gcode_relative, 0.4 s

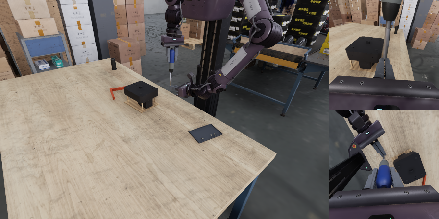R 320 57 1071, 1 -1 -100, 95 -30 1, 30. L 319 67 907, 17 -96 -22, -98 -17 0, 2. Base. Camera 962 785 1394, -53 -64 -55, -78 63 1

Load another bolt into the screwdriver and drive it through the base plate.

T1 G91 G1 X0.0 Y-0.5 Z-0.2 A0.1 B0.1 C-16.2 S0.0
T2 G91 G1 X0.0 Y0.0 Z0.0 A0.0 B0.0 C0.0 S0.0
